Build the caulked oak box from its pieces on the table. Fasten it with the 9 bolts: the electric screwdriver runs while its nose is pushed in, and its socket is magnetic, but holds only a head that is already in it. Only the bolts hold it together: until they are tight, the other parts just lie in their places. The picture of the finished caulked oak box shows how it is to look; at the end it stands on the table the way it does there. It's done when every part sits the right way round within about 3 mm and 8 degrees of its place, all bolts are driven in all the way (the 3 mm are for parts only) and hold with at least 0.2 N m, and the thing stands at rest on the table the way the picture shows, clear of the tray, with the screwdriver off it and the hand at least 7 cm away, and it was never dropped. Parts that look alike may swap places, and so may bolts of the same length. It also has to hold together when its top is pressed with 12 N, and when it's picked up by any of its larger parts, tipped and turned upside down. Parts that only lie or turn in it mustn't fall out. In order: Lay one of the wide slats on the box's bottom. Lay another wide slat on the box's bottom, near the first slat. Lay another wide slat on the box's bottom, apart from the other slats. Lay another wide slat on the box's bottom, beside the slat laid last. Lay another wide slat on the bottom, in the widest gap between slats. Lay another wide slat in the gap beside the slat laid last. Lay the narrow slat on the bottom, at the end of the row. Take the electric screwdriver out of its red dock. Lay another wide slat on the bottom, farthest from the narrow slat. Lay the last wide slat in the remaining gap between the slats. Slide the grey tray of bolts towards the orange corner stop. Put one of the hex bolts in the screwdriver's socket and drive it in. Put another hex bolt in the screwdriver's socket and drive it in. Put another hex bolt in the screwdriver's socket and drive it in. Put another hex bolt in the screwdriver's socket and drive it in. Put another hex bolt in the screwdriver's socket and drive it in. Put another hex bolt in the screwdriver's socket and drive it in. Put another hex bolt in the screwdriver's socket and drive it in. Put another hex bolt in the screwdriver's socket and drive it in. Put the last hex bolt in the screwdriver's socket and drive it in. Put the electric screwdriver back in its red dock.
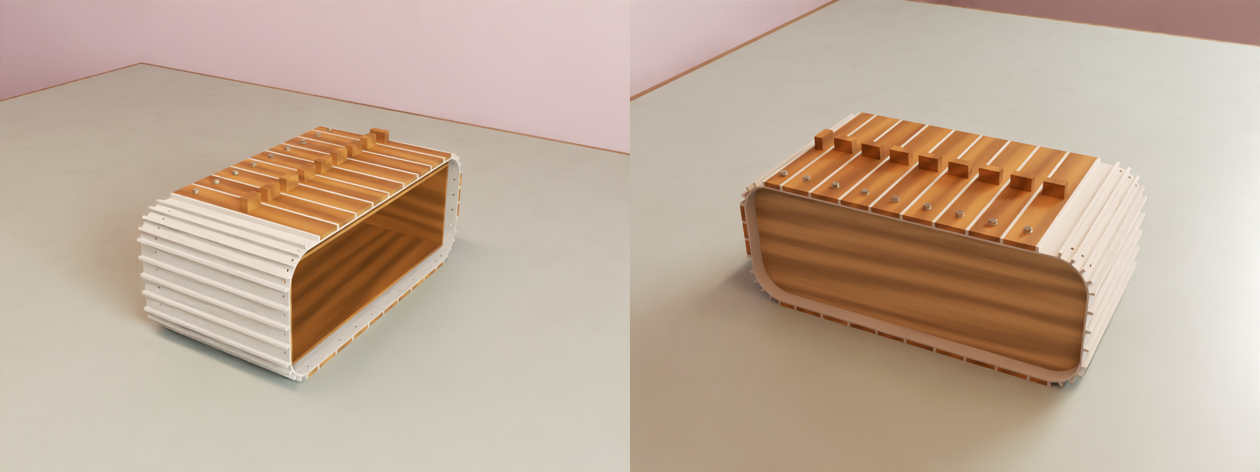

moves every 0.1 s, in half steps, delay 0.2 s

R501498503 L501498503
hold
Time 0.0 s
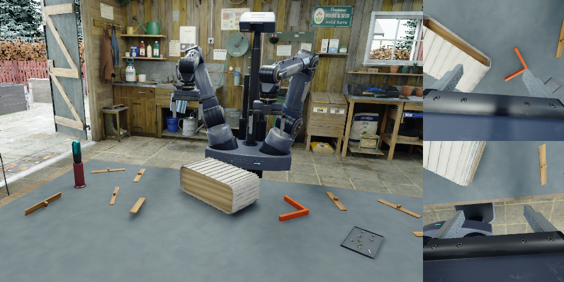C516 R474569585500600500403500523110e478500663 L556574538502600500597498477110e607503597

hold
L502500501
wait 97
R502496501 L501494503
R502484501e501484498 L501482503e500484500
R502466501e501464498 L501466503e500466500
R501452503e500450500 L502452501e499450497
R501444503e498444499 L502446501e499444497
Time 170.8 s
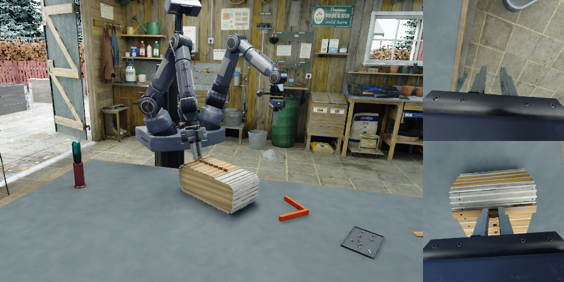C516 R489608556520596480570500572017e463489612 L582581618499600501499499600024e533482665

R496500505
R495498506
R496498505503500504500
R496500503509500509500
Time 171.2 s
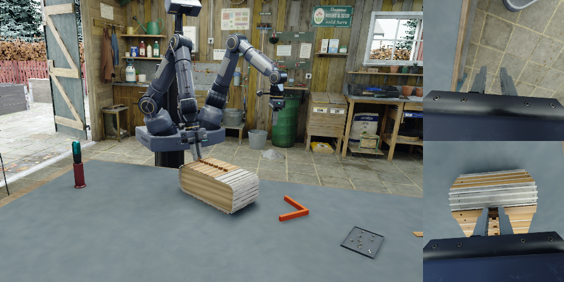C516 R489608556520596480570500572017e463489612 L582581618499600501499499600024e533482665

R499502502517498517500
R499502502521498521500
R497500501520500523500
R497500501518500519500
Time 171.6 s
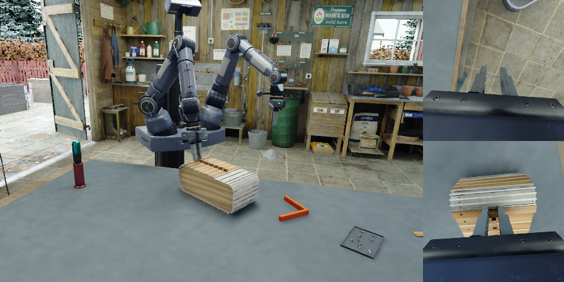C516 R489608556514598487570499572017e468492614 L582581618499600501499499600024e533482665

R497502501510500511500
R499504502
R500502500500500500500
hold
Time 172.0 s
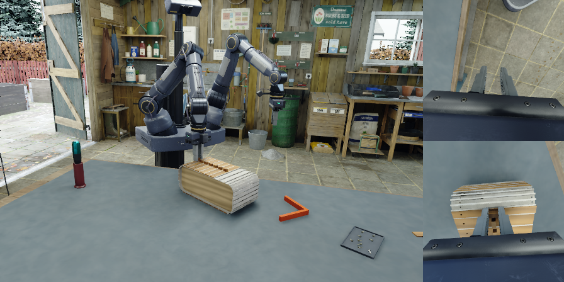C516 R489609556501600499569500572017e476498613 L582581618499600501499499600024e533482665

hold
hold
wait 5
R499500502
hold
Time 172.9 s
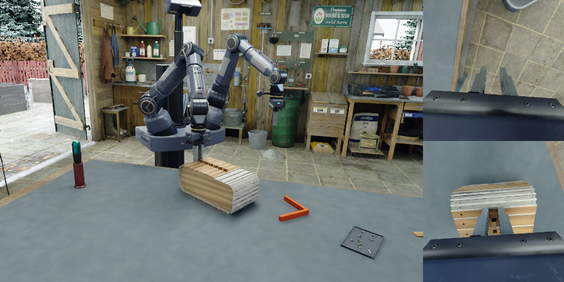C516 R489609556501600499569500572017e477498613 L582581618499600501499499600024e533482665

hold
R499500502500500500517
hold
hold
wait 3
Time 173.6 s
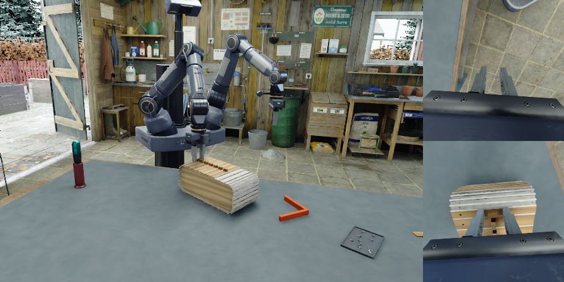C516 R489609556501600500569500572034e477498613 L582581618499600501499499600024e533482665

hold
R499492502
R499484502
R497472501
R494462499
R476450500
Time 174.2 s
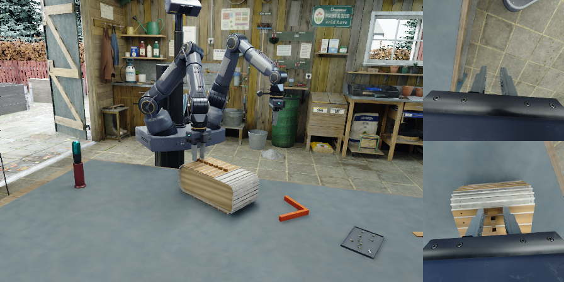C516 R489607556501600499569500572034e476498614 L582581618499600501499499600024e533482665

R452444500500498500500
R427450497500496500500
R408460495500494500528
R399468495500492500500
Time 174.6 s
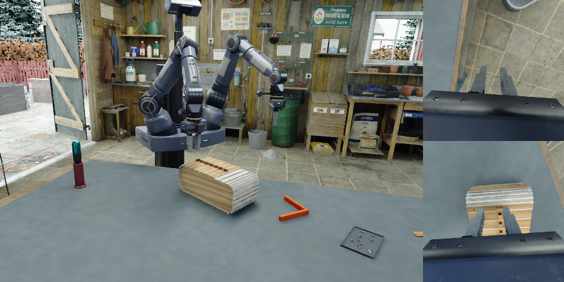C516 R482597556501600499569500573034e470492617 L582581618499600501499499600024e533482665

R396474496502492501500
R395478498502492501500
R393482497499492502500
R392484496499490502500
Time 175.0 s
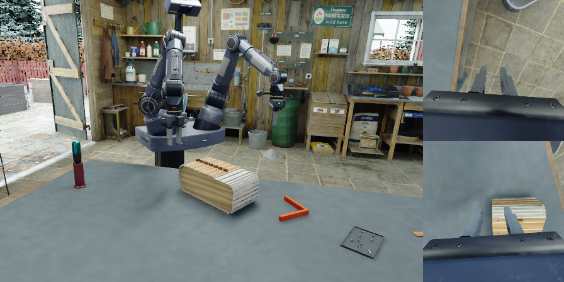C516 R458590554501600500564499577053e453483616 L582581618499600501499499600024e533482665

R392486494500490500500
R392488496500492500500
R393488499499492502500
R394486499501490503500
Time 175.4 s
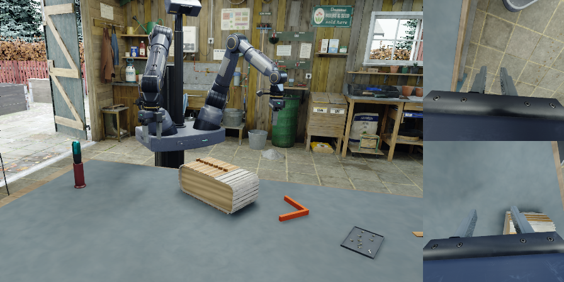C516 R437587553502600500559499581062e442480615 L582581618499600501499499600024e533482665

R393486499502490501500
R396488496500490500500
R396486496499490502500
R396486496499492502500
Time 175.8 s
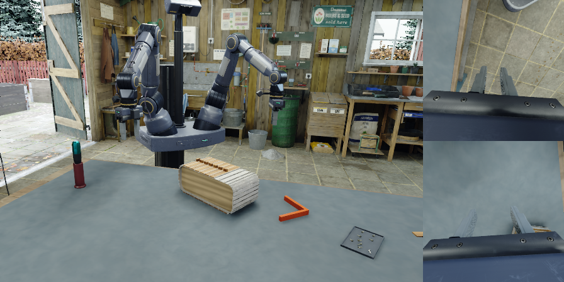C516 R414584553501600500553499585062e428478613 L582581618499600501499499600024e533482665

R397488498500492500500
R395492498500492500500
R393494497499492502500
R393494497499492502500
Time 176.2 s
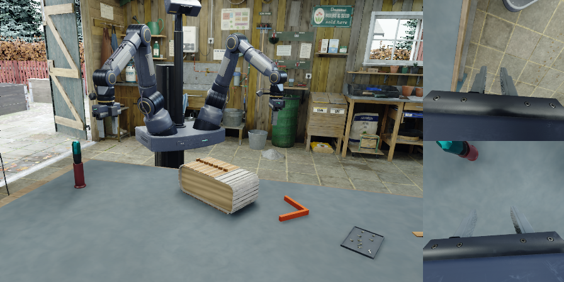C516 R392582551501600500547499588062e416479612 L582581618499600501499499600024e533482665

R401494496500494500500
R413500497500496500500
R429506500499496502500
R451510501
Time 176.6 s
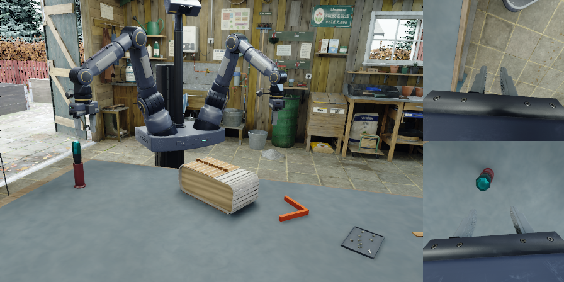C516 R370581550501600500543499591062e412482604 L582581618499600501499499600024e533482665

R473512501
R490510502500500500500
R496502503
hold
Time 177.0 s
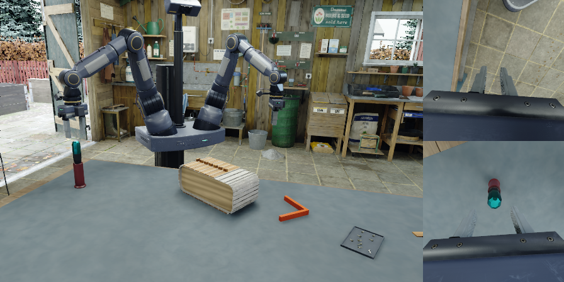C516 R361584550501600500541500591062e411486596 L582581618499600501499499600024e533482665

hold
hold
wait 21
R500512504500506500500
R497528507500514500500
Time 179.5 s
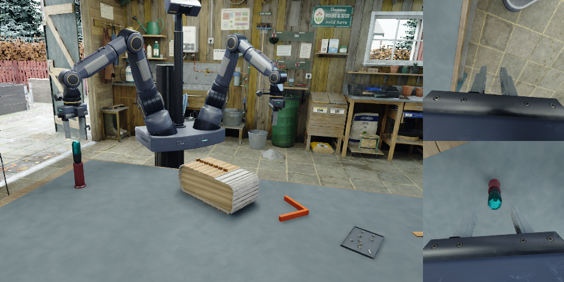C516 R361584550501600500541500591062e410486596 L582581618499600501499499600024e533482665

R497542507500518500500
R497548507500518500500
R498554508500516500500
R497556507499512502500
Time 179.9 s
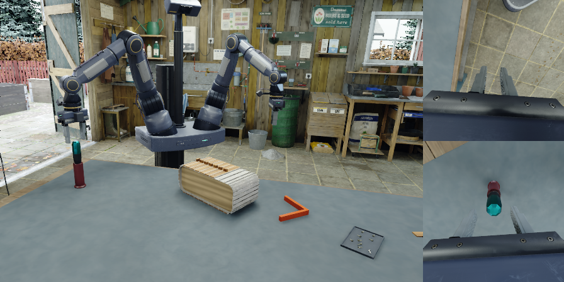C516 R360591550501600500550499587062e411488592 L582581618499600501499499600024e533482665

R498552504
R498542504500502500500
R499530502
R499520502
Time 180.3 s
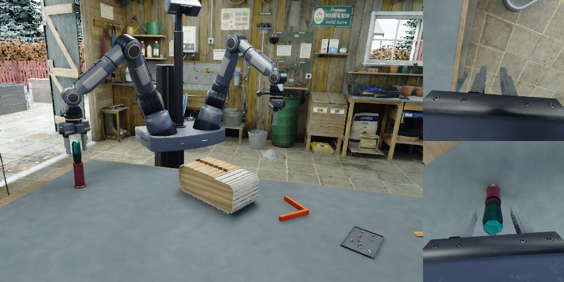C516 R360603551500600500556499583062e410493585 L582581618499600501499499600024e533482665

R498510504
hold
hold
R502498501500500500460
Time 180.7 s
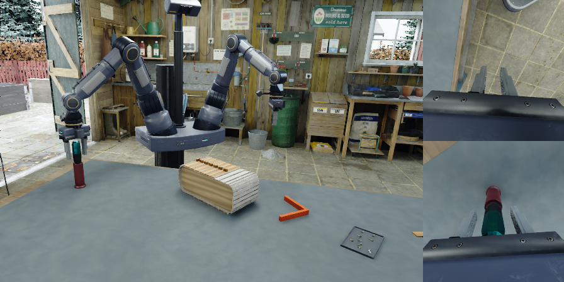C516 R360607551501600500556499583062e409496582 L582581618499600501499499600024e533482665

R502498501500500500460
R499498502500500500460
hold
hold
R501498503498500499460
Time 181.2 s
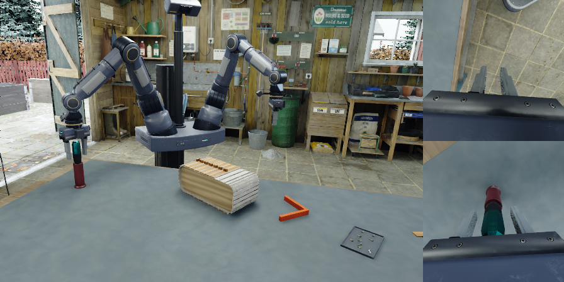C516 R360607551501600501556499583062e409496582 L582581618499600501499499600024e533482665

R501498503498500499466
hold
hold
hold
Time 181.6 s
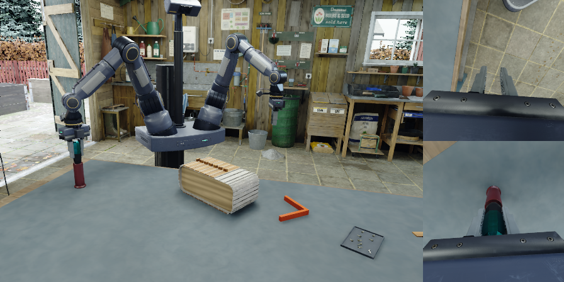C516 R360607551501600500556500583031e409496582 L582581618499600501499499600024e533482665

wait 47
R501494503
R501486503
R501470503
R499452502
R501436503
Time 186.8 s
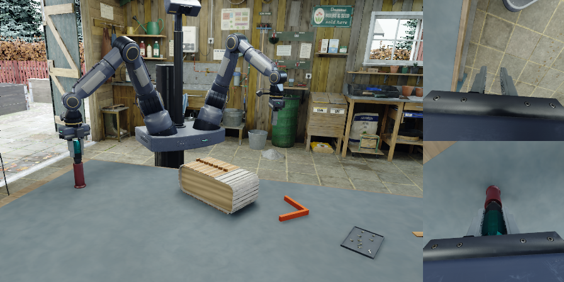C516 R360605551501600500556499583031e409495582 L582581618499600501499499600024e533482665

R504424502
R504418502
R500418500
R498420499
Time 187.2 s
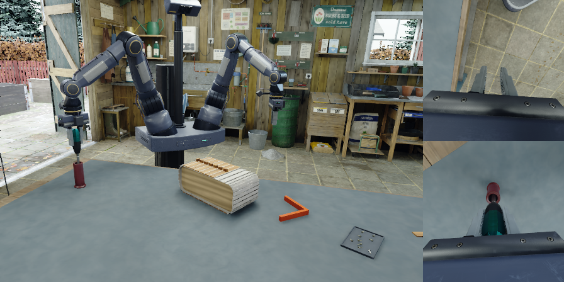C516 R360591551501600500556500583031e411490590 L582581618499600501499499600024e533482665

R498426504e503482537
R508424502500498500500
R521420497500494500500
R546426495500488500500e465478581
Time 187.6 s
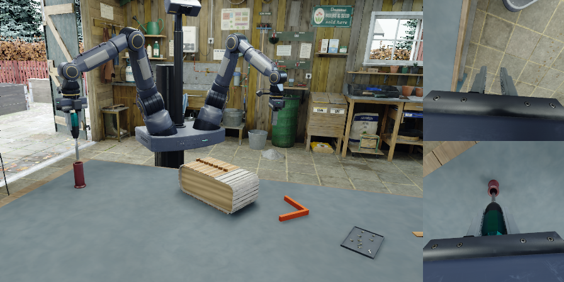C516 R360575551501600500556500583031e411484600 L582581618499600501499499600024e533482665

R577440496500480500500e418488605
R596458492500474500500e402504591
R614472487501468498500
R618478484499466502500
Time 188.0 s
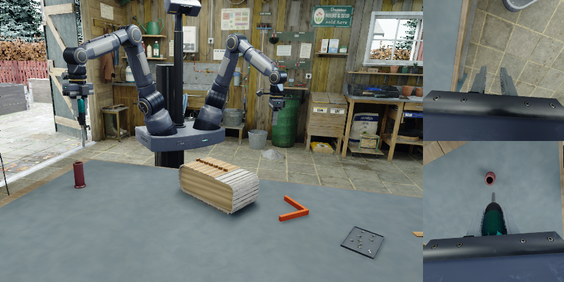C516 R370561550501600500548500588031e404480616 L582581618499600501499499600024e533482665

R617490486500466500500
R612496486501466498500
R608496486499466497500
R605496487498466499500
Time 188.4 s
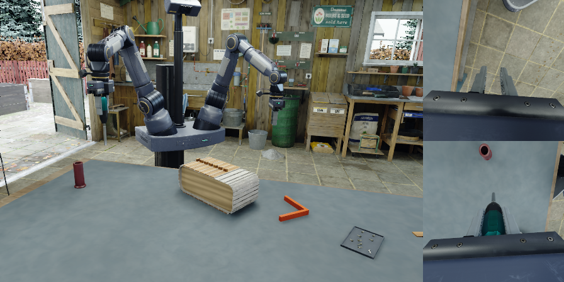C516 R395558546500600501525499597031e395482622 L582581618499600501499499600024e533482665

R607498488498466499500
R606502490500468500500
R611504490500470500500
R612502488501472498500
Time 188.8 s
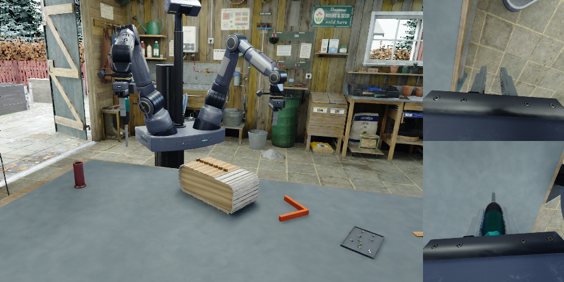C516 R418559543500600500500500600031e402480618 L582581618499600501499499600024e533482665

R609500484499474497500e577500472
R601500487498476499500
R584496491500482500500
R562496496500490500500
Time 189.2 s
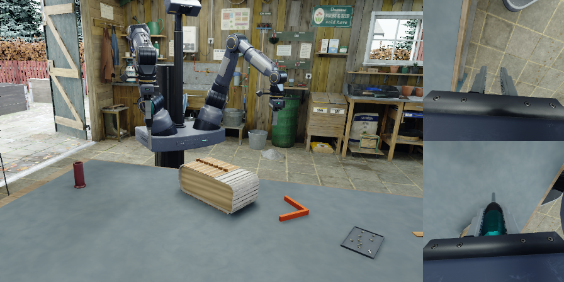C516 R442560540500600501480499598031e417479612 L582581618499600501499499600024e533482665

R536496499498496499500
R519496502
hold
R499496502
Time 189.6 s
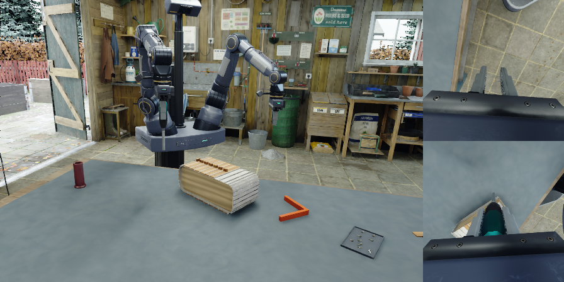C516 R453560539500600500473500596031e426480609 L582581618499600501499499600024e533482665

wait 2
B500501499
B499504495
B499509490
B498515484
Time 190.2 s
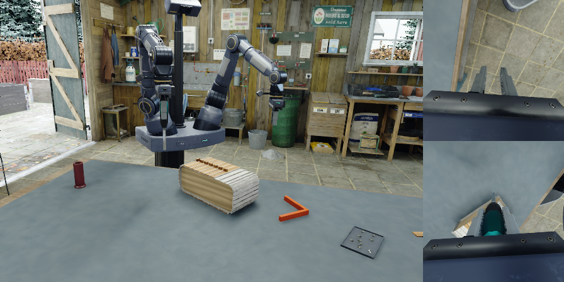C516 R454559539500600500473500596031e426480609 L582581618499600501499499600024e533482665

R503496504 B498520478
B497525472
B497530466
B497535462
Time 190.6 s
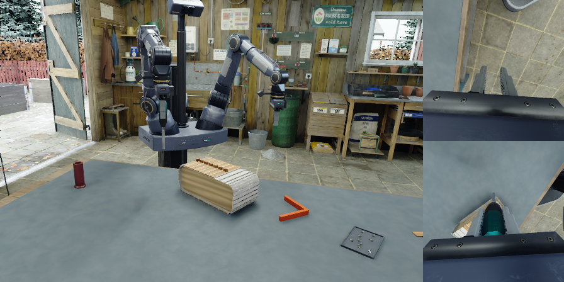C516 R452560543500600500477500597031e428480614 L584581616500600501504499600024e537482666

B497540456
B496544451
B496548447
B496553442
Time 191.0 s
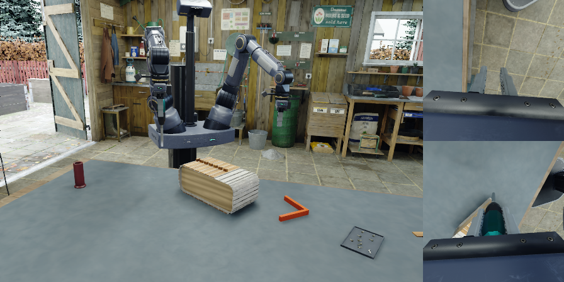C516 R449560553500600500488500599031e433480627 L588581611500600502515499599024e547482665

B496555439
B496559434
B496562432
B496567427
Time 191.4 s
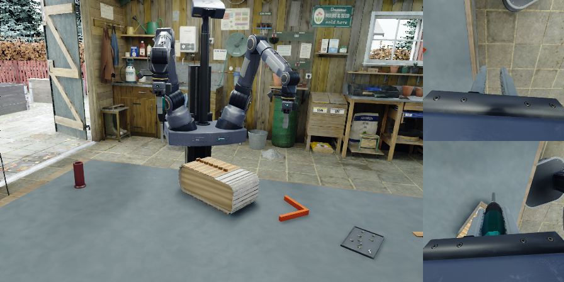C516 R447559571500600500508500600031e447480649 L594581601500600502534499594024e567483662

B496567426
B496571421
B496573420
B496573420
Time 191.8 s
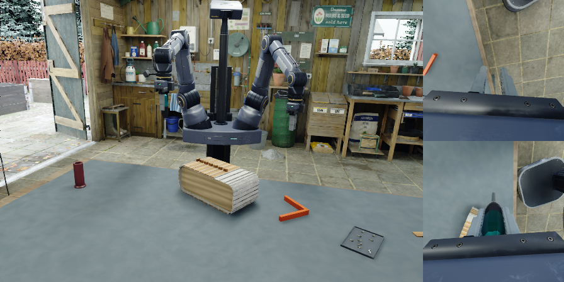C516 R448559589500600500526500596031e461480663 L598581590500600502551499586024e581483656

B496573419
B496576416
B496576416
B496575417
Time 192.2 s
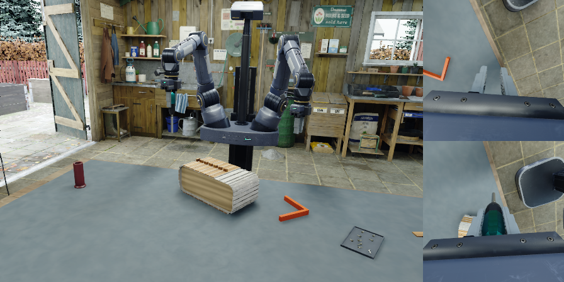C516 R454560610500600500549500587031e485480679 L601581576501600501570499571024e600483644

B496575416
B496573419
B496573420
B496572421
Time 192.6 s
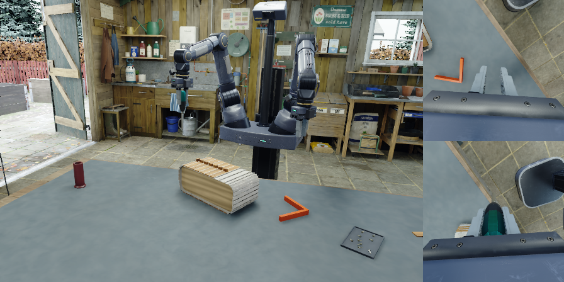C516 R466559631500600500569500572031e513480690 L600581561501600501586499551024e615483627

B496568426
B496568425
B497565428
B497560433
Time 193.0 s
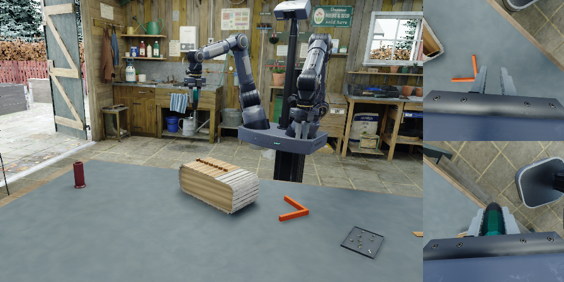C516 R482559646500600500584500554031e541480693 L595581547501600501595499530024e626483608

B496557436
B496554440
B496551444
B496548448
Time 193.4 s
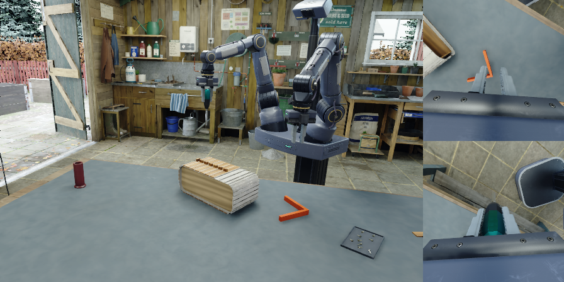C516 R498559657500600500593500536031e565480691 L588581536501600501600499510024e630483590

B496542454
B497537459
B497533463
B497528468
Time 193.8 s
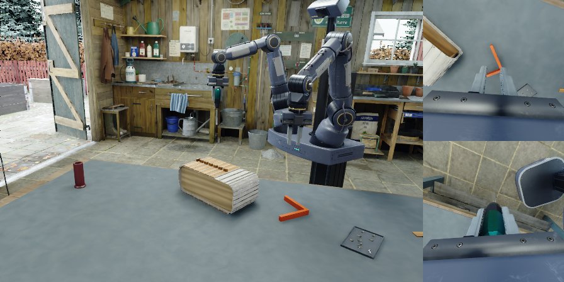C516 R512559662500600500598500521031e583480685 L582581529501600501600499494024e632483575

B497523474
B498518481
B499513486
B499507492
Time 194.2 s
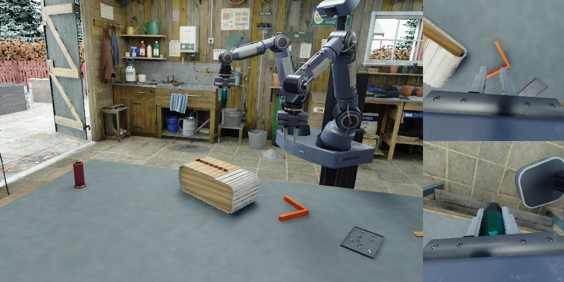C516 R520559665500600500599500511031e594480681 L577581526501600500599499484024e632483566

hold
hold
hold
hold
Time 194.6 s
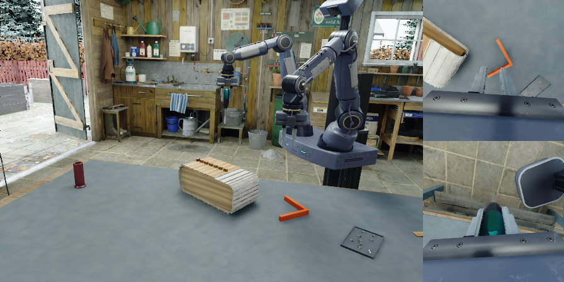C516 R523559665500600500600500508031e597480679 L576581525501600500598499481024e632483564

hold
hold
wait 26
L505492498
L510482493
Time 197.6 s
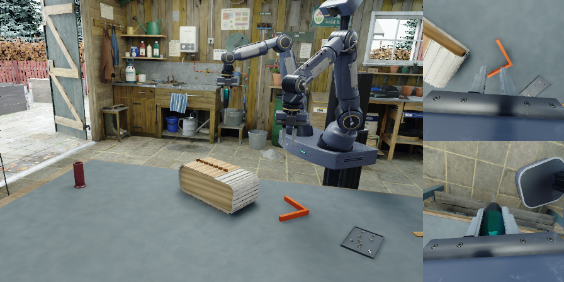C516 R523559666500600500600500508031e597480679 L576581525501600500598499481024e632482564

L525480479500498500500
L547490456500494500500
L568506439500488500510
L578516433500486500500
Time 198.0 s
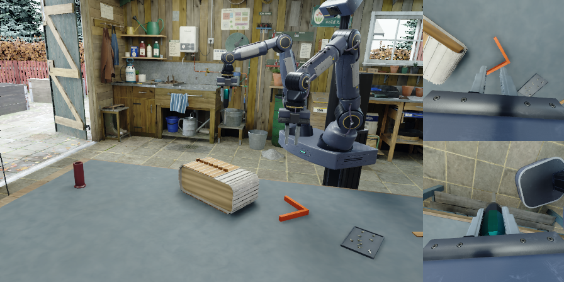C516 R523559666500600500600500508031e597480679 L579578521501600500598499483024e634482563

L581522430500484500500
L580526427500482500500
L578530428500482500500
L578534428498482499500
